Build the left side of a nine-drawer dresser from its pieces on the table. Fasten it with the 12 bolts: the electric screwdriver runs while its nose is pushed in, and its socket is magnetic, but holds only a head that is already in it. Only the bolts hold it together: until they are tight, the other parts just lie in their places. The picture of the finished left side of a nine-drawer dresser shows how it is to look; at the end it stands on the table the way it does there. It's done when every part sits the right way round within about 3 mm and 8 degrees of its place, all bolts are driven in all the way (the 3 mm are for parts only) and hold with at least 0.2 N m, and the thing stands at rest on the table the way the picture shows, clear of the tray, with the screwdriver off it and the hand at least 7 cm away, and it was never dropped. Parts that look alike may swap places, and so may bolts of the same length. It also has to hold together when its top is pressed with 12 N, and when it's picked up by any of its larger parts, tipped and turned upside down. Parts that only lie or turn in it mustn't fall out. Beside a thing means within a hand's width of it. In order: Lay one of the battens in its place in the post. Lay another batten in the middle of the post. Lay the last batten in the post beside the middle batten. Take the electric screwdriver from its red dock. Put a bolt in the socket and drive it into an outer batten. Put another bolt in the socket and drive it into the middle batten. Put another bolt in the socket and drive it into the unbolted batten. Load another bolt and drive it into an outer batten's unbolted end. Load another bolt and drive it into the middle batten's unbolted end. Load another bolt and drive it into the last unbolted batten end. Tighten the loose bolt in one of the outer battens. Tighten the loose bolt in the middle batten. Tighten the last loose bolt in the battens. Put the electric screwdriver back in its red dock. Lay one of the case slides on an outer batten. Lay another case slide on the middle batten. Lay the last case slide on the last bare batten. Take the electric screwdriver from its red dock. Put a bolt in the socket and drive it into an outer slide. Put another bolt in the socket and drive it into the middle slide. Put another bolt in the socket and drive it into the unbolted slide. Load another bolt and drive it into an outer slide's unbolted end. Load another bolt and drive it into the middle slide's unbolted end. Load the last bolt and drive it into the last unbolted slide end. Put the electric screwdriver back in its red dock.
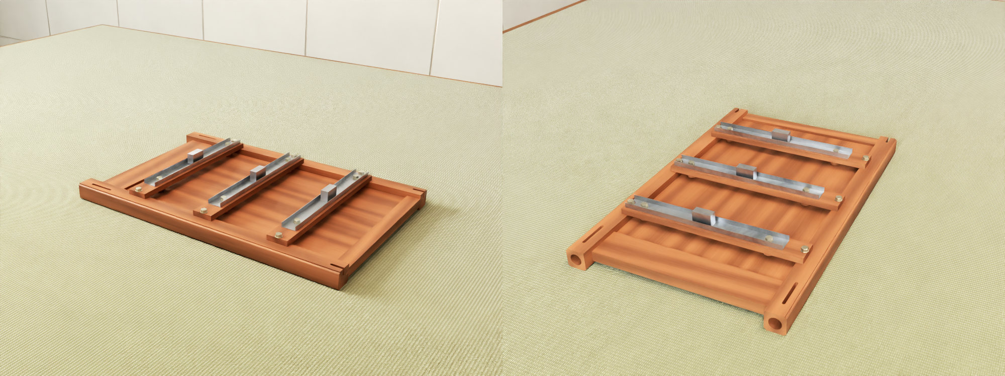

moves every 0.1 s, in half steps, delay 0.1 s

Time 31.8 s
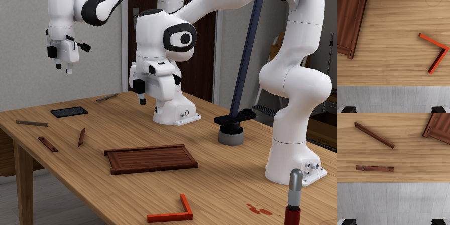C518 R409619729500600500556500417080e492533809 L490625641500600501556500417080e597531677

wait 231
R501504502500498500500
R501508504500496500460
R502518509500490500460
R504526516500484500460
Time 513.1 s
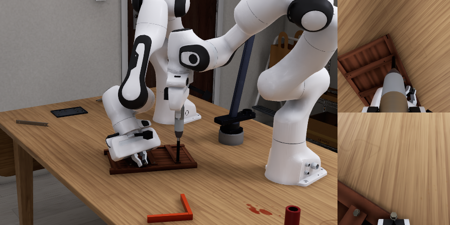C518 R484689679543577453426500433002e496558762 L514646689500600500481500402032e604541634

R500506500
hold
hold
hold
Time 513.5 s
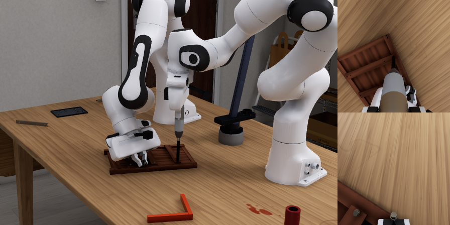C518 R484689679543577453426500433002e496558762 L514646689500600500481500402032e604541634

hold
hold
hold
hold
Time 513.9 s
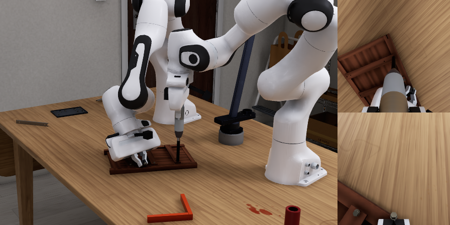C518 R484689679543577453426500433002e496558762 L514646689500600500481500402032e604541634

hold
hold
hold
hold
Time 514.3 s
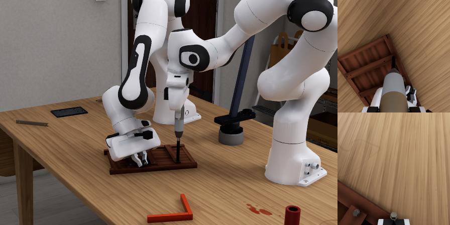C518 R484689679543577453426500433002e496558762 L514646689500600500481500402032e604541634

hold
hold
hold
hold
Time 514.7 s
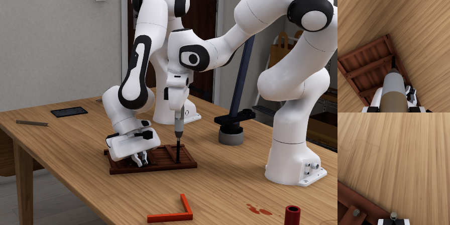C518 R484689679543577453426500433002e496558762 L514646689500600500481500402032e604541634

hold
hold
hold
hold
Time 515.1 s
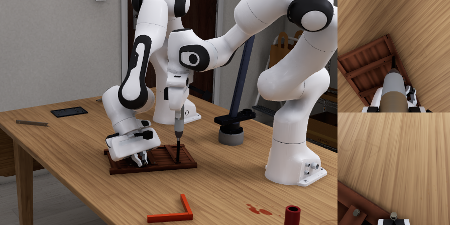C518 R484689679543577453426500433002e496558762 L514646689500600500481500402032e604541634

hold
hold
hold
hold
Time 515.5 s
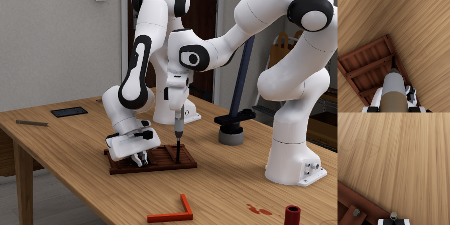C518 R484689679543577453426500433002e496558762 L514646689500600500481500402032e604541634

hold
hold
hold
hold
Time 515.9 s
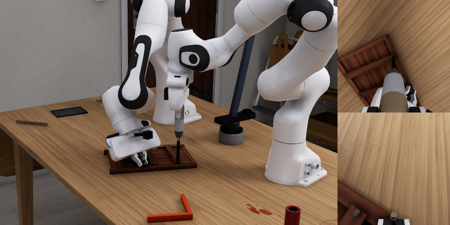C518 R484689679543577453426500433002e496558762 L514646689500600500481500402032e604541634

hold
hold
hold
hold
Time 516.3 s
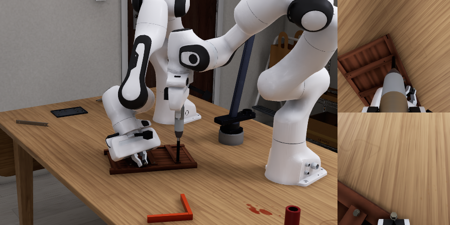C518 R484689679543577453426500433002e496558762 L514646689500600500481500402032e604541634

hold
hold
hold
hold
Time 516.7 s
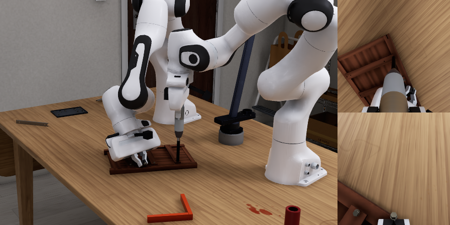C518 R484689679543577453426500433002e496558762 L514646689500600500481500402032e604541634

hold
hold
hold
hold
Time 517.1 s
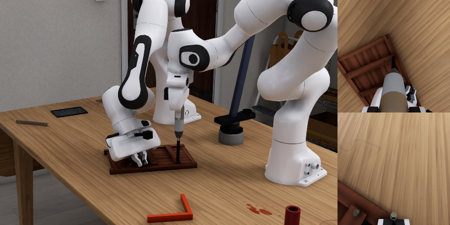C518 R484689679543577453426500433002e496558762 L514646689500600500481500402032e604541634

hold
hold
hold
hold
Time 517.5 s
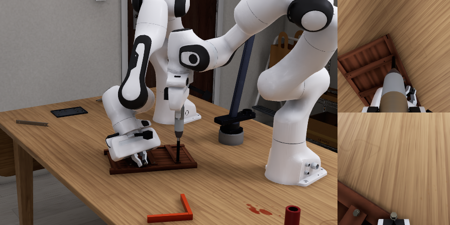C518 R484689679543577453426500433002e496558762 L514646689500600500481500402032e604541634

hold
hold
hold
hold
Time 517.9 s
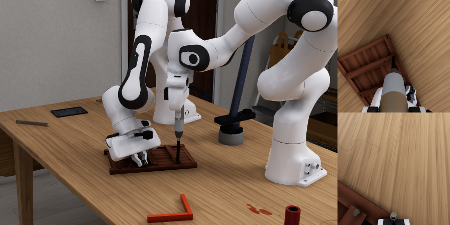C518 R484689679543577453426500433002e496558762 L514646689500600500481500402032e604541634

hold
hold
hold
hold
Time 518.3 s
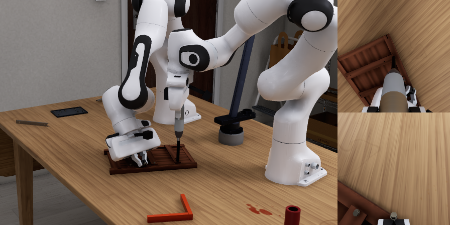C518 R484689679543577453426500433002e496558762 L514646689500600500481500402032e604541634

hold
hold
hold
hold
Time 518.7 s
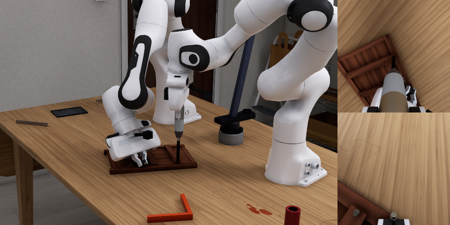C518 R484689679543577453426500433002e496558762 L514646689500600500481500402032e604541634

hold
hold
hold
hold
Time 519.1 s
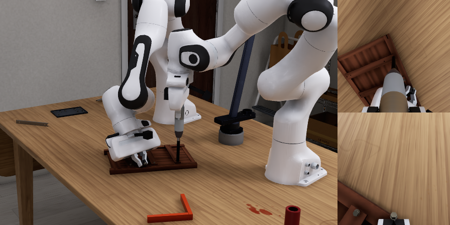C518 R484689679543577453426500433002e496558762 L514646689500600500481500402032e604541634

hold
L500496500
hold
L500492500
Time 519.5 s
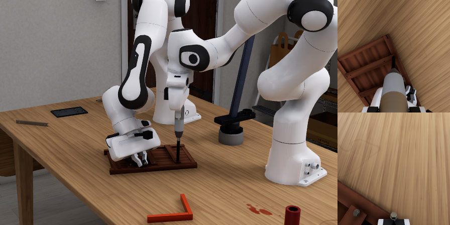C518 R484689679543577453426500433002e496558762 L514646689500600500481500402032e605541634

L499488502
L499486502
L500484500
L501478498
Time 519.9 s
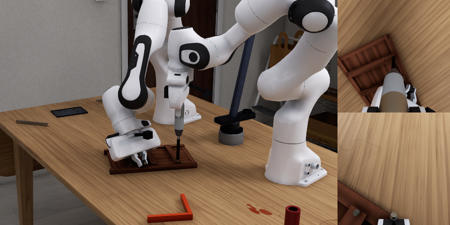C518 R484689679543577453426500433002e496558762 L514644689500600500481500402032e606542633

L501476498
R502504501 L500480500
R499496502 L495484503
R495484503498502499500 L487484500500496500500
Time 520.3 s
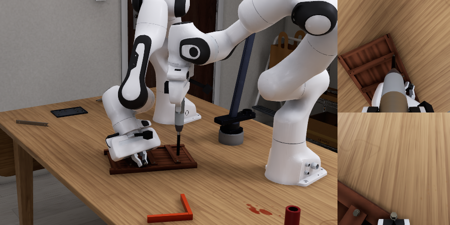C518 R484689680543577453426500433002e496558762 L514640689500600500481500402032e608543631

R482470503493502496500 L475480499500492500500
R469462505490502491500 L459472496500488500500
R453462509485504487500 L440466497500482500500
R442462512480506484500 L426462497500476500500
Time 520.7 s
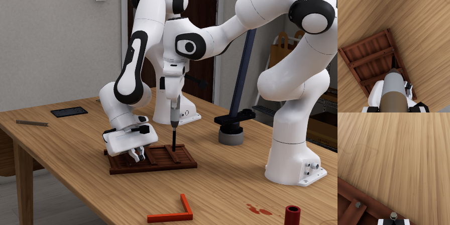C518 R479683680545573448425499434002e493554767 L507635688500600501488501401032e603541634

R433466515475506480500 L413464497500472500500e450474562
R428470516473506477500 L407472495500472500500
R424476517471506477500 L406480495498472499500
R420480516471506477500 L406482493498470501500
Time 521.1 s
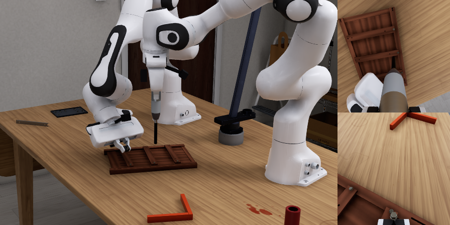C518 R465676683551555434422499438002e483554771 L489629687502600501508501400032e591536649

R426484516473506479500 L412478495499472502500e447490593
R438484513477506480500 L421474493499476504500e451506540
R447484509480504484500 L428474495499480504500e447520482
R452484508482504484500 L425476494500478500500
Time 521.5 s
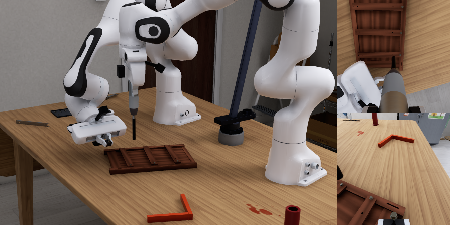C518 R451672686555534423419499442002e473558772 L471624686501600501528500404032e580536658

R457486504481504486500 L414472495500474500500
R467488499483504487500 L410474494500472500500
R481492492488502490500 L416478496500474500500
R493494489493502496500 L430484498500478500500
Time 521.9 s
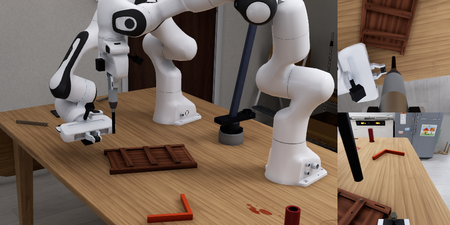C518 R443669687555519419417500444002e467562772 L453619685502600501546500411032e564546653

R501498490e505506491 L444490498499484502500
R504500493 L463498499499490502500
R504500495 L479502500500494500500
hold
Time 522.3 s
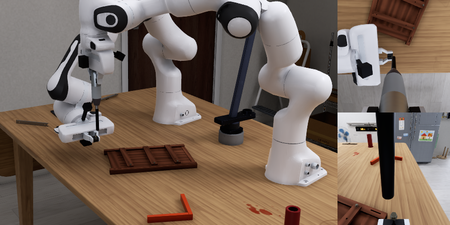C518 R442669685555517418417500444002e467562771 L442617685502600501555500417032e556551653

hold
R500500500 L500500500
hold
hold
hold
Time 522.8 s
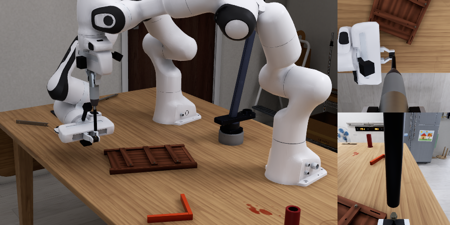C518 R442669685555517418417500444002e467562771 L442618685502600501556500417032e556551653

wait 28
L501502498
L501506498
L498512499
L498514501
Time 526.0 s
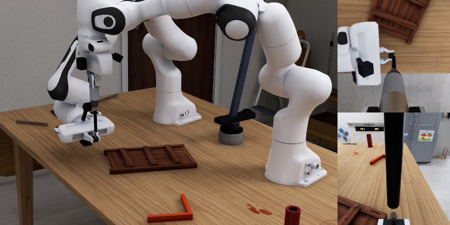C518 R442669685555517418417500444002e467562771 L442619685502600501556500417032e556552652

L500512500
L501508498
L501506498
L500506500
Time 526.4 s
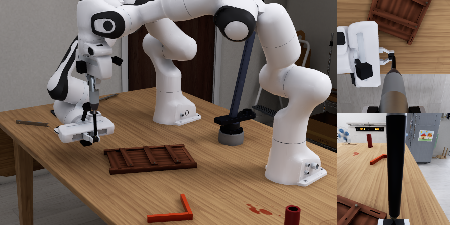C518 R442669685555517418417500444002e467562771 L442622685502600501556500417032e556552652

hold
L502500501500504500500
R500498500 L500500500500518500500e499504489
L500500500500538500500
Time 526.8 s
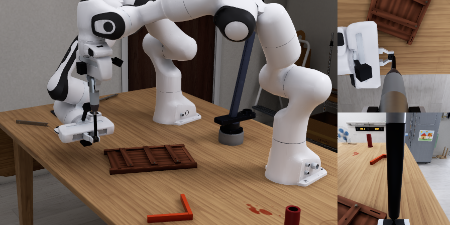C518 R442669685555517418417500444002e467562771 L442622685502600501551500414032e556552651

L500500500500566500500
L500498500500586500500
L500498500500598500500e494514477
L500498500500604500500
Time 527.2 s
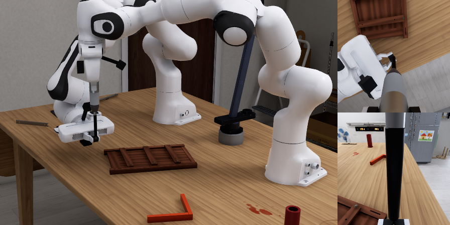C518 R442669685555517418417500444001e468562771 L442622685502600500493500400032e554555648

L500498500500606500500
L500498500502600501500e495516475
L498498499502584501500
L498498499502562501500
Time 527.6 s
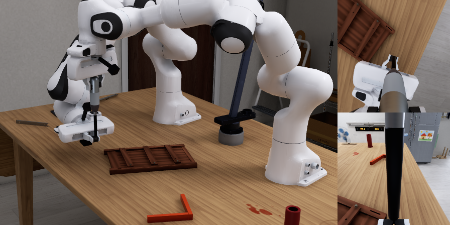C518 R442669685555517418417500444001e468562771 L442623685501600499427501431032e553558643

L499498502499534502500
hold
hold
hold
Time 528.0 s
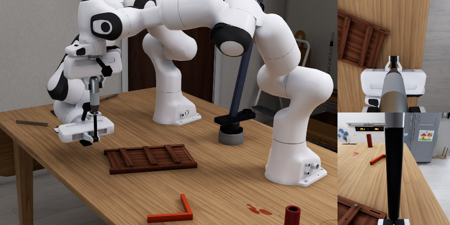C518 R442669685555517418417500444002e467562771 L442623685501600499418500443032e553559642

hold
hold
hold
hold
hold
hold
hold
hold
hold
hold
hold
hold
L498494499
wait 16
L500494500
hold
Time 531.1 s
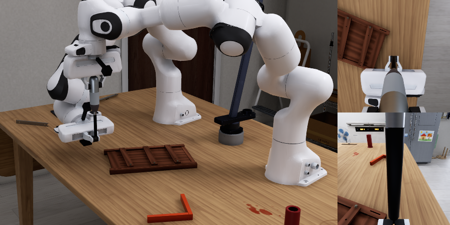C518 R442669685555517418417500444002e467562771 L442622685501600499418500443032e553559642

L500492500
hold
L500500500500502500500
hold
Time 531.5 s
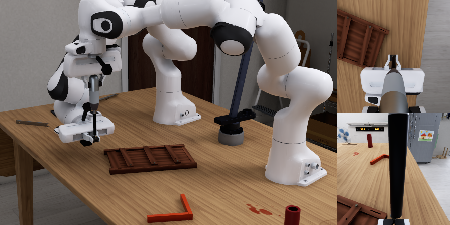C518 R442669685555517418417500444002e468562771 L442621685500600499418500443032e554558642

hold
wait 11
L500500500
L500504500
L500504500500486500500
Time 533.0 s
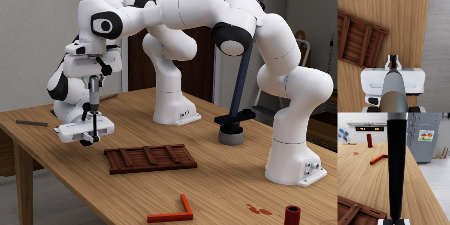C518 R442669685555517418417500444002e468562771 L442622685500600499417500444032e554559642

L500502500500466500500
L500500500500438500500e502494509
L500500500500416500500
L501500498500404500500
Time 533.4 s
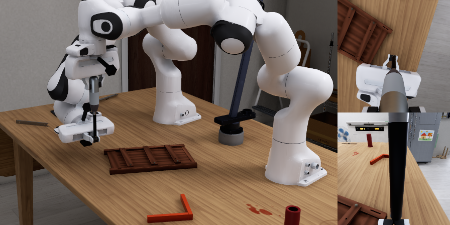C518 R442669685555517418417500444001e467562771 L442622685501600499442500419032e554557644

L500500500500396500500
L500500500500394500500e504486520
L502500501500396500500
L502500501500410500500
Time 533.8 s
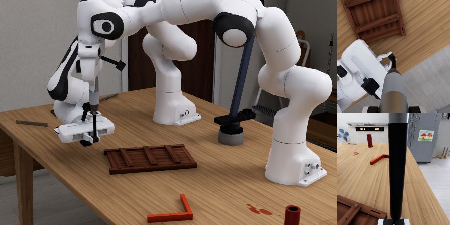C518 R442669685555517418417500444002e467562771 L442622685501600500516500401032e555554649

L500500500500430500500
L500500500500462500500
L500500500500488500500
hold
